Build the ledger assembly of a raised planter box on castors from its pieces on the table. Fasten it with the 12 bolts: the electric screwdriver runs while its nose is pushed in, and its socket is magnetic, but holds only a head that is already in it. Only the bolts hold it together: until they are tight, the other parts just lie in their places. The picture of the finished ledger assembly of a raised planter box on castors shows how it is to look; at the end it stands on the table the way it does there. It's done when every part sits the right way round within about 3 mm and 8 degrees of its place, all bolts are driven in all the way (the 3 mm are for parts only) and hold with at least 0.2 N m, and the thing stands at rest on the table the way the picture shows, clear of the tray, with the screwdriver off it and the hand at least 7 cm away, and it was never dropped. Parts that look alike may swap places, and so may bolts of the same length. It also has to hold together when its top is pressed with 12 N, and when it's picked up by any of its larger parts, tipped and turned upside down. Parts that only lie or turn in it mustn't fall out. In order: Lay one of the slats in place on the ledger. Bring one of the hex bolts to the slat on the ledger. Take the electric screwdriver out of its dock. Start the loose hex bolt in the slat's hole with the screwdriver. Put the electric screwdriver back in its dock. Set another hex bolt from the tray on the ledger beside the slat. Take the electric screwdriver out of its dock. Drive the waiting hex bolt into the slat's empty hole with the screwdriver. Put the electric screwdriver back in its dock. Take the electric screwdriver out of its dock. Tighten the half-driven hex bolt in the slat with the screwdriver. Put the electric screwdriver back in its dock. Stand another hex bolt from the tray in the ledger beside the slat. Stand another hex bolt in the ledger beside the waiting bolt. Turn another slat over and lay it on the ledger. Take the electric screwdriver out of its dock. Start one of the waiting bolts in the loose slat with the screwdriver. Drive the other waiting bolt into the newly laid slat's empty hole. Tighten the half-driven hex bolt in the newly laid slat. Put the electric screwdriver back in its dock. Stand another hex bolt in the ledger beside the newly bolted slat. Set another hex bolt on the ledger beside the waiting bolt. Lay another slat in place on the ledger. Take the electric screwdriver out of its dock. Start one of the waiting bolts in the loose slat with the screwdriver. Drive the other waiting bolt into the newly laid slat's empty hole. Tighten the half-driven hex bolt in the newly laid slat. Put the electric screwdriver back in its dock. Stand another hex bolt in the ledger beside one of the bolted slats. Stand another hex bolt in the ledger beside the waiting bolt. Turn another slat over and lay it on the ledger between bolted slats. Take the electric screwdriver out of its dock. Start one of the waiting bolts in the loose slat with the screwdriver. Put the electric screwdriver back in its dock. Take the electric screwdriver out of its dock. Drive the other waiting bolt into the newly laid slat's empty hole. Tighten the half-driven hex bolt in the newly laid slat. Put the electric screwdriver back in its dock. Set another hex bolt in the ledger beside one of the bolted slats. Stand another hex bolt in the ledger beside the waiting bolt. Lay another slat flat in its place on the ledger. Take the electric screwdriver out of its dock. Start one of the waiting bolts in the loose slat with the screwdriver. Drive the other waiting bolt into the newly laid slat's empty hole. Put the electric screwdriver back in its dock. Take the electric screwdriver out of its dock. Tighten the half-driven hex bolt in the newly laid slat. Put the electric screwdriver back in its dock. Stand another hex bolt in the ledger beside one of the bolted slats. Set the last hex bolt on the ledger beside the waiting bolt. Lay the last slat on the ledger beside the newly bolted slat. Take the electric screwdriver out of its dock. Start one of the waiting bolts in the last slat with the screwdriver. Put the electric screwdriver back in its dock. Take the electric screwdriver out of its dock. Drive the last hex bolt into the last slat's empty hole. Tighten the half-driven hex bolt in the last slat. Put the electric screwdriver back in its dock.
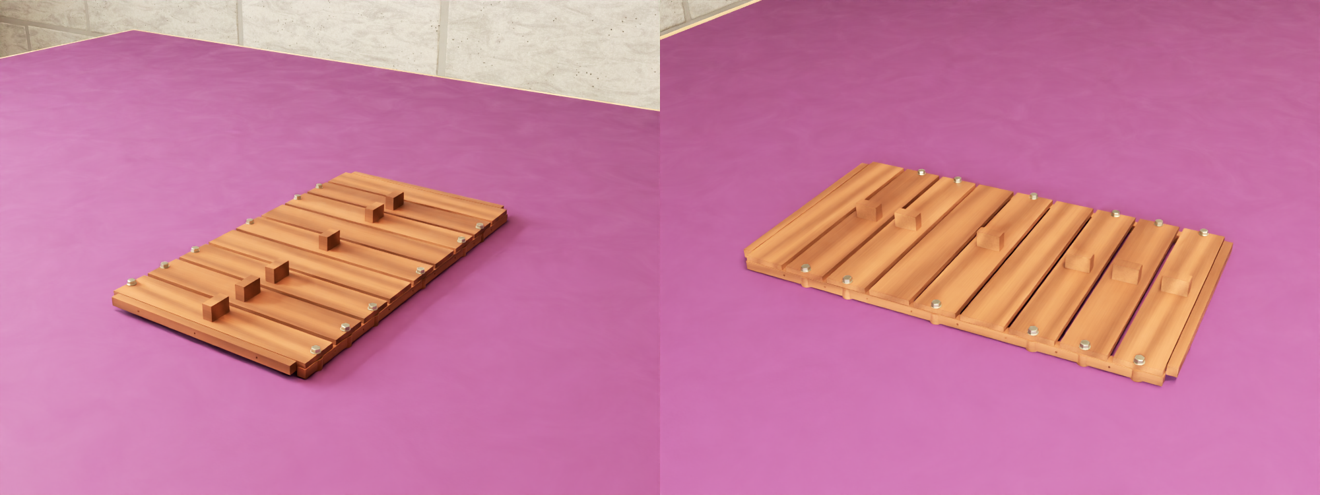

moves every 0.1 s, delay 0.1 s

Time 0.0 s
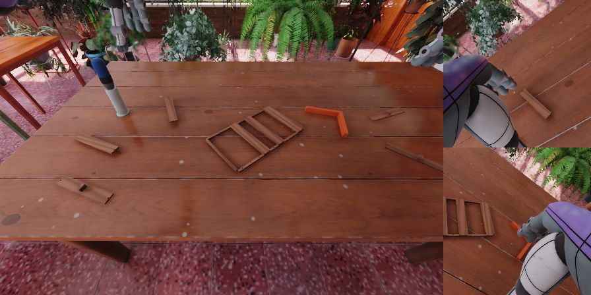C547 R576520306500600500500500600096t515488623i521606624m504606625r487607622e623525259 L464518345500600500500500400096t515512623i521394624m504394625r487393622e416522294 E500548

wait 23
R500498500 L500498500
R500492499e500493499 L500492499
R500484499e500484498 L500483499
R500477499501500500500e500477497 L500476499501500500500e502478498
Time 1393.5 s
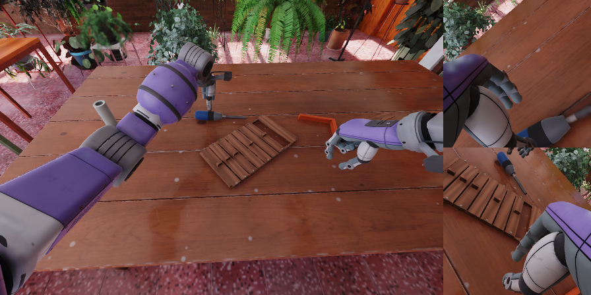C550 R572580316500600501447500585009t515530624i515564625m507544574r490540566e620551233 L492594391500600501494501400050t515486624i521421625m504421625r488420622e450564305 E513550

L497517497499501500500
L498515497499501500500
L498509498500501500500
L499504499
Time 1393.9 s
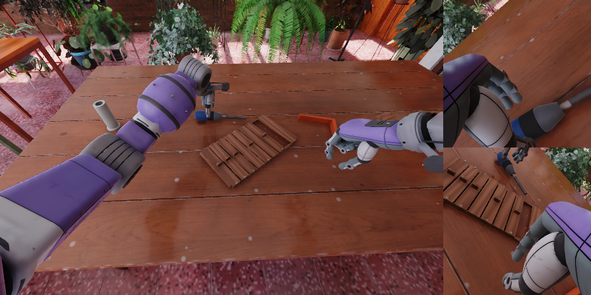C550 R572580316500600501447500585009t515530624i515564625m507544574r490540566e620551233 L491601390500600500492500400050t515486624i521421625m504421625r488420622e449567303 E513550

hold
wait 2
L500501500
L500503500
L500505500
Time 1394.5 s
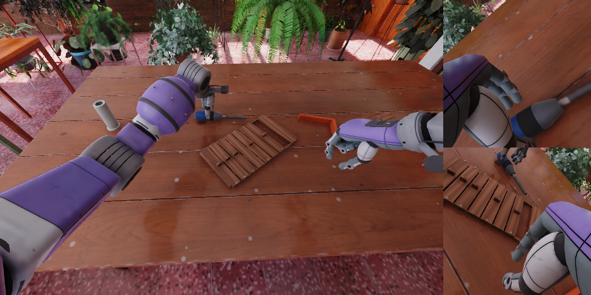C550 R572580316500600501447500585009t515530624i515564625m507544574r490540566e620551233 L491602390500600500492500400050t515486624i521421625m504421625r488420622e449568303 E513550

L500505500
L500506500
L500506500
L500505500
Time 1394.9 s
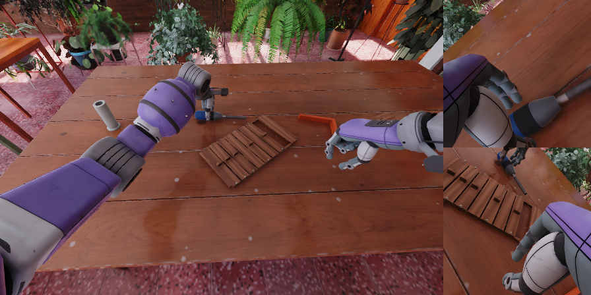C550 R572580316500600501447500585009t515530624i515564625m507544574r490540566e620551233 L491605390500600500492500400050t515486624i521421625m504421625r488420622e449568302 E513550

L500505500
L500505500
L500506500
L500505499
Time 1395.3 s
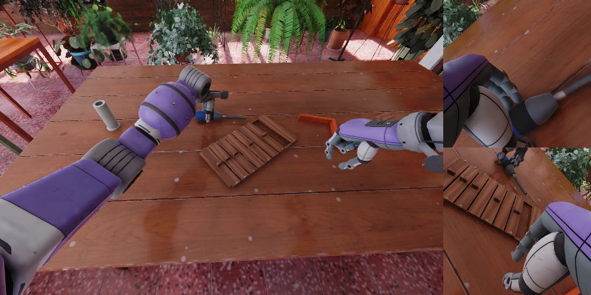C550 R572580316500600501447500585009t515530624i515564625m507544574r490540566e620551233 L491607390500600500492500400050t515486624i521421625m504421625r488420622e449569302 E513550

hold
L500500500
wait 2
Lt500498500r500503500
Lt500492500i500504500m500502500
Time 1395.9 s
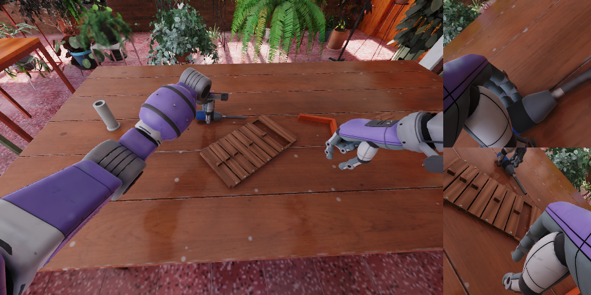C550 R572580316500600501447500585009t515530624i515564625m507544574r490540566e620551233 L491608389500600500492500400050t515486624i521421625m504421625r488420622e449570302 E513550

Lt501483498i500508499m500504499r500505500
Lt502472493i500516497m500508498r500504500
Lt504462485i500523494m500513497r500505500
Lt503472489i500519495m500510498r500506498
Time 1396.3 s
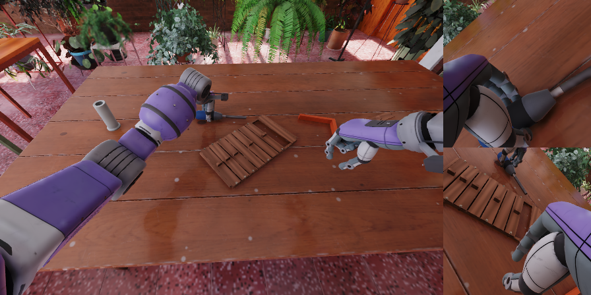C550 R572580316500600501447500585009t515530624i515564625m507544574r490540566e620551233 L491608389500600500492500400031t516472623i521427625m504426624r488425622e449570302 E513550

Lr500507498
Lt503469487i499522494m500510498r500507498
Lt502467486
Lt502464484i499525492m500513497
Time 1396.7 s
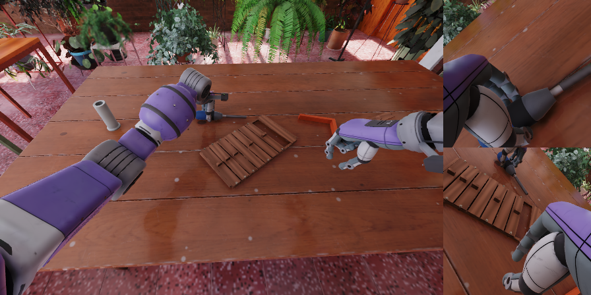C550 R572580316500600501447500585009t515530624i515564625m507544574r490540566e620551233 L491608389500600500492500400030t517472623i521427625m504427624r487427621e449570302 E513550

Li499525493
Lt502465485i499524493m501511497r501505499
Lt502466486i499522494
Lt501468487i500521494m501509497r501504500
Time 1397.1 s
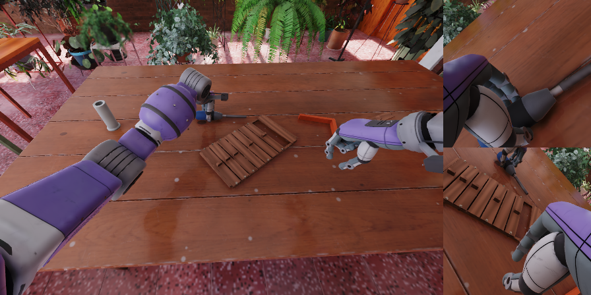C550 R572580316500600501447500585009t515530624i515564625m507544574r490540566e620551233 L491608390500600500492500400030t517473624i520428625m504428624r487428621e449570302 E513550

Lt501470489i500519495m500509498r500503500
Lt500472490i500518495m500508498
L500497500t500473490r500504499
L500493500500501500500t500474491i500517496
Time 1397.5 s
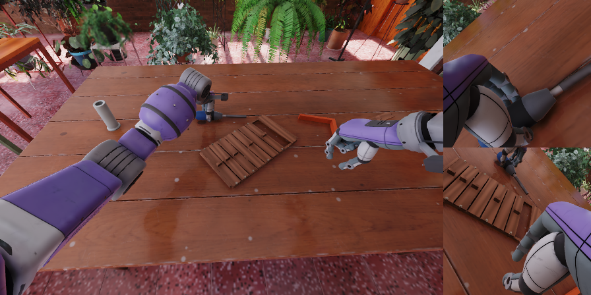C550 R572580316500600500447500585009t515530624i515564625m507544574r490540566e620551233 L491608389500600500492500400030t516473624i521428625m504428625r487428622e449570302 E513550

L500490500
L500489500
L500489500m500507498
L500488500
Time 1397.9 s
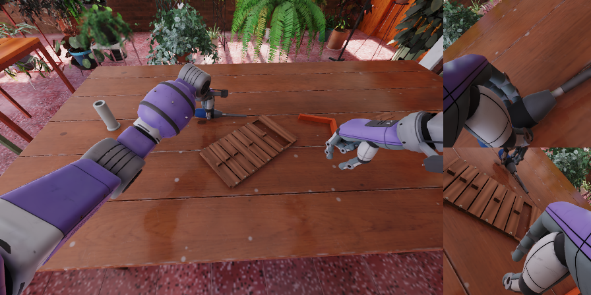C550 R572580316500600500447500585009t515530624i515564625m507544574r490540566e620551233 L491605389500600500491500400030t516474624i521429625m504428625r487428622e449569302 E513550

L500483500t500474491i499516496
L500476500
L500470501e497488508
L500468500t500473491
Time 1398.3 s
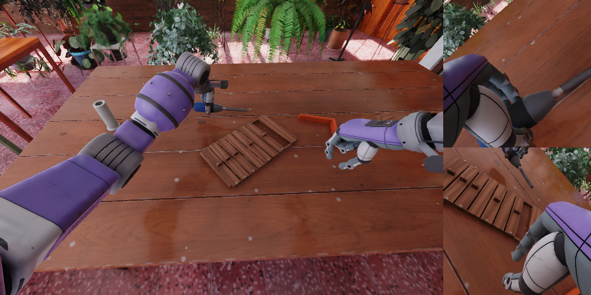C550 R572580316500600500447500585009t515530624i515564625m507544574r490540566e620551233 L491598389500600500491501400030t516474624i520428625m504428625r487428622e448567303 E513550

L501466499
L501465500i500517495
L500470500
L500475500t499473491r501503500
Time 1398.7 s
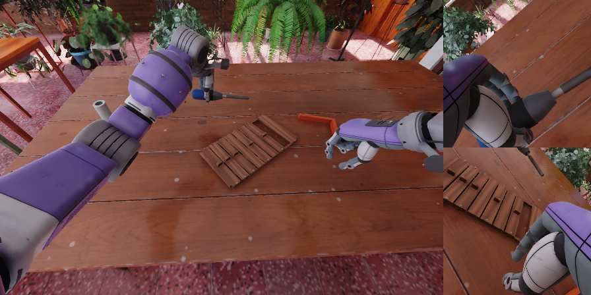C550 R572580316500600500447500585009t515530624i515564625m507544574r490540566e620551233 L491584389500600500491501400030t516474624i520428625m504428625r487428622e448561307 E513550

L500485499i500516496m501507498
hold
L500499500r500504499
Li500515496
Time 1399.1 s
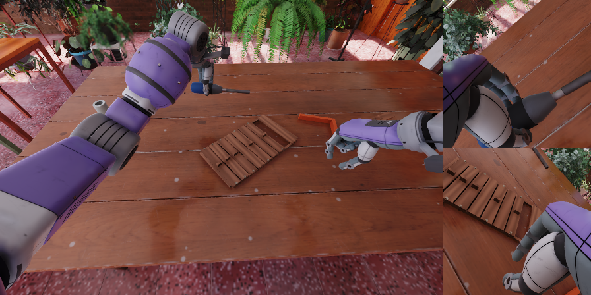C550 R572580316500600500447500585009t515530624i515564625m507544574r490540566e620551233 L491578389500600500491500400031t514474624i521429625m504428625r488427622e448558308 E513550

Lt501473491
hold
hold
Lt502474491
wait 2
Lt501473490
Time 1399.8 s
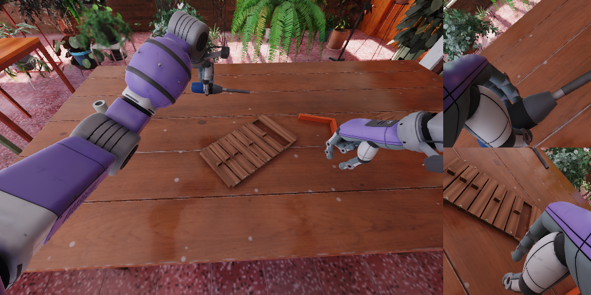C550 R572580316500600500447500585009t515530624i515564625m507544574r490540566e620551233 L491578389500600500491500400031t515474624i521429625m504428625r488428622e448558308 E513550

Lt501472490
Li499516496
hold
Lm500508498
L499497499
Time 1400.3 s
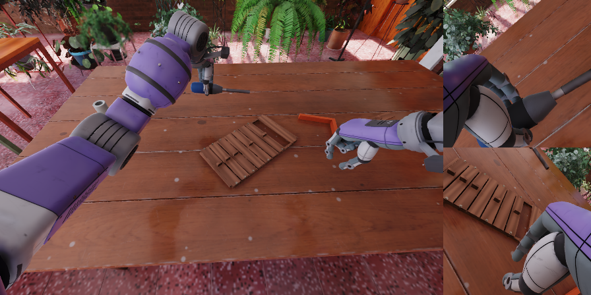C550 R572580316500600500447500585009t515530624i515564625m507544574r490540566e620551233 L491578389500600500491500400030t515474624i520429625m504428625r488428622e448558308 E513550

L497488498501500501500
L493477496502501503500
L486468490504503507500t502473491
L478464484505504511500
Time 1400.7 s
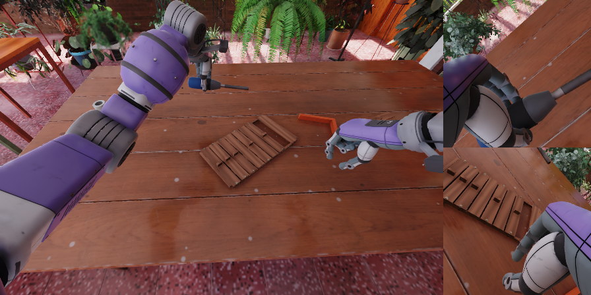C550 R572580316500600500447500585009t515530624i515564625m507544574r490540566e620551233 L489571388497600502490502401030t515474624i520429625m504428625r487428622e447557309 E513550

L474462481506505513500
L474462481507505514500t501474491i500516496
L474466482507505514500m500507498r500503500e475487499
L472472483507505514500
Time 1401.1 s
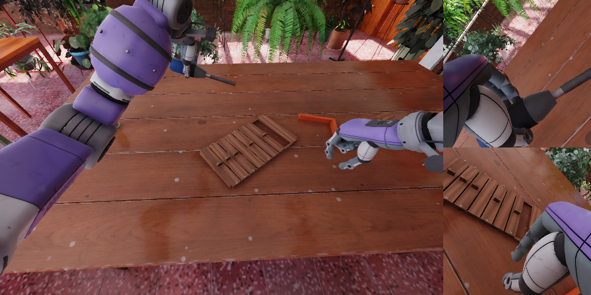C550 R572580316500600500447500585009t515530624i515564625m507544574r490540566e620551233 L477556381479597514482510402030t516474624i520429625m504429625r488428622e439554309 E513550

L468484483507505515500
L467496483507505516500
L466500484508506517500r500504499
L466499484508506516500t500474491
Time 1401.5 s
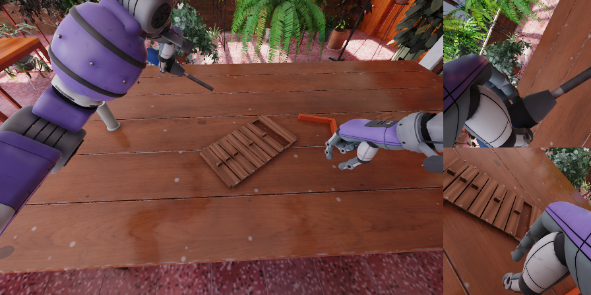C550 R572580316500600500447500585009t515530624i515564625m507544574r490540566e620551233 L463550374459587527471516405030t516474624i520429625m504429625r487428622e425552305 E513550

L466500485508506516500
L465501486508505516500
L465501491508505516500m501507498
L467499497508506516500r501503500
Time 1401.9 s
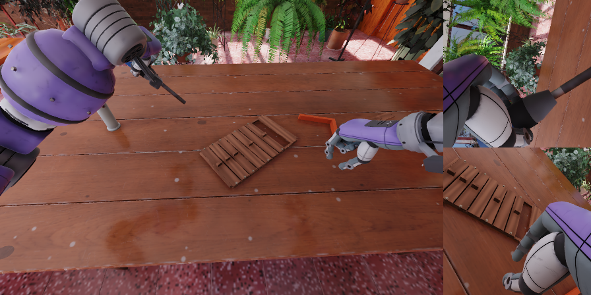C550 R572580316500600501447499585009t515530624i515564625m507544574r490540566e620551233 L448550369443571541459519411030t516474624i520429625m504429625r487429622e409552295 E513550

L466499501508506516500
L464499504508505516500
L463499506508505516500r500504499
L464500507508506516500
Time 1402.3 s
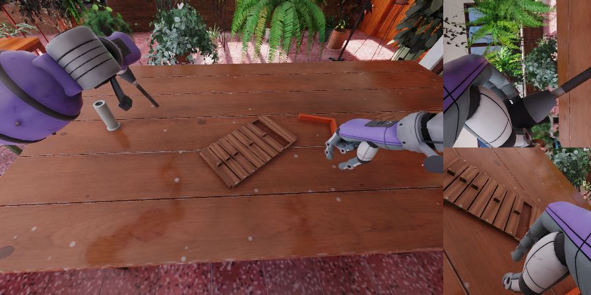C550 R572580316500600501447499585009t515530624i515564625m507544574r490540566e620551233 L432549370432550554447518417030t516474624i521429625m505429625r488428622e395548283 E513550

L463499507508506516500
L464498506508506515500
L464494508508506515500
L463491510509506516500
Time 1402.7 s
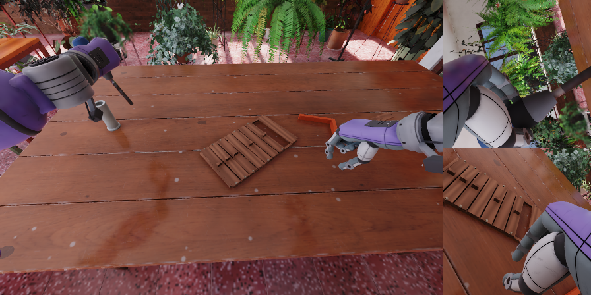C550 R572580316500600501447499585009t515530624i515564625m507544574r490540566e620551233 L418548373428529563438514423030t516474624i521429625m505429625r488429622e385538271 E513550

L465491510508505515500
L468492510507505514500
L474493509506504512500
L481495506504503508500
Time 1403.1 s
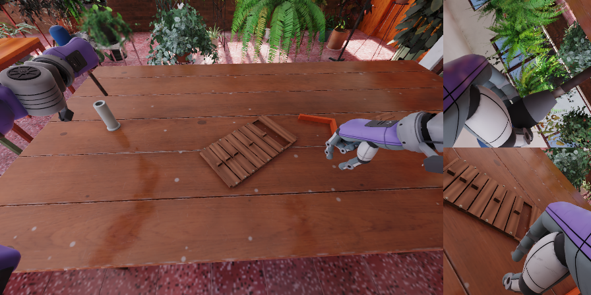C550 R572580316500600501447500585009t515530624i515564625m507544574r490540566e620551233 L402543378431502572428507431030t516474624i521429625m505429625r488429622e381528264 E513550

L490496503
L497498500501500501500t499474491
hold
L500500500
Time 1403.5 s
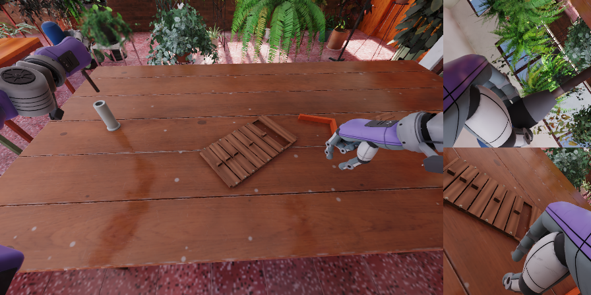C550 R572580316500600500447500585009t515530624i515564625m507544574r490540566e620551233 L398542379432496573426505432030t516474624i521429625m505429625r488429622e380526263 E513550

hold
hold
hold
L500503499499500501500
L500508500497500501500
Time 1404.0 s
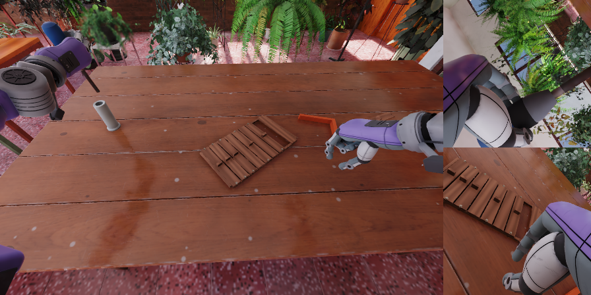C550 R572580316500600500447500585009t515530624i515564625m507544574r490540566e620551233 L398542379432496573427505432030t516474624i521429625m505429625r488429622e380526263 E513550

L500512500495500502500
L500512500495500502500
L500509499
L501503499499500500500
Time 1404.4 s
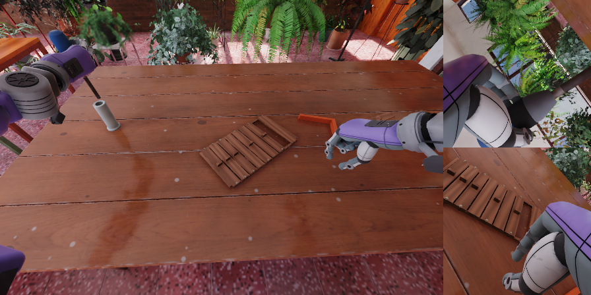C550 R572580316500600500447500585009t515530624i515564625m507544574r490540566e620551233 L398547379432499573427499432030t516474624i521429625m505429625r488429622e380527263 E513550

L501500500
hold
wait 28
Lm500508497
hold
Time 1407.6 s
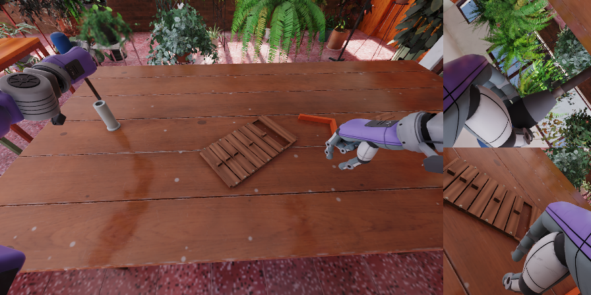C550 R572580316500600500447500585009t515530624i515564625m507544574r490540566e620551233 L398548379432499573427499432030t516474624i521429625m505429625r488429622e381527263 E513550

hold
Lr500503500
Li500516496
hold
Lr501504499
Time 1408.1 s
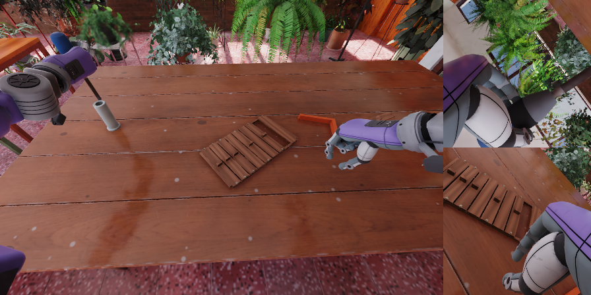C550 R572580316500600500447500585009t515530624i515564625m507544574r490540566e620551233 L398548379432499573427499432030t516474624i521429625m504429624r487429622e381527263 E513550

hold
hold
Lr500503499
hold
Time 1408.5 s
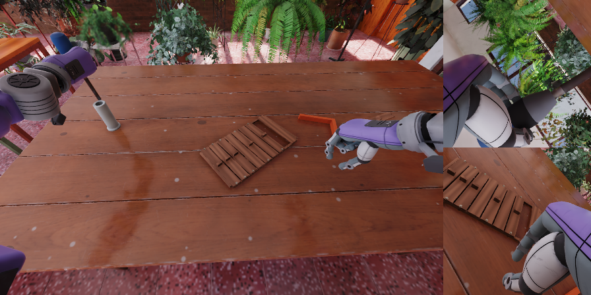C550 R572580316500600500447500585009t515530624i515564625m507544574r490540566e620551233 L398548379432499573427499432030t516474624i521429625m504429624r488429622e381527263 E513550

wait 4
Lm500507498
hold
hold
Lr500503500
hold
hold
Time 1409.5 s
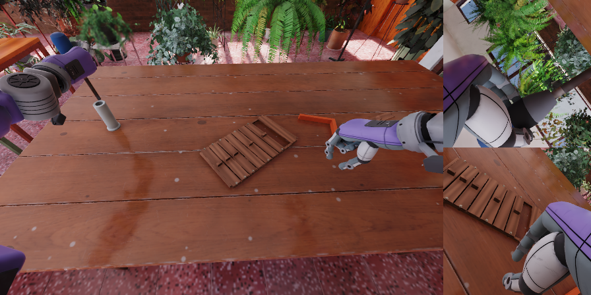C550 R572580316500600500447500585009t515530624i515564625m507544574r490540566e620551233 L398548379432499573427499432030t516474624i521429625m504429624r488429622e381527263 E513550

hold
Lr500504499
hold
hold
hold
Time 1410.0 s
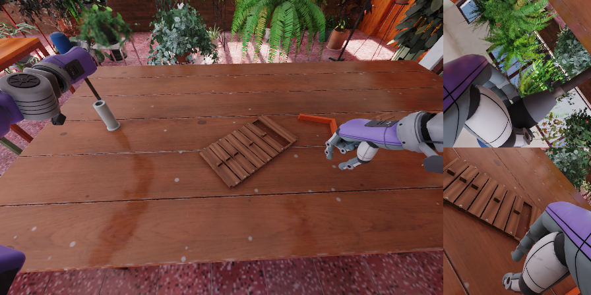C550 R572580316500600500447500585009t515530624i515564625m507544574r490540566e620551233 L398548379432499573427499432030t516474624i521429625m504429624r488429622e381527263 E513550

hold
hold
Lt499474491
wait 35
L499500499
L498501497
L498503497
L499504497
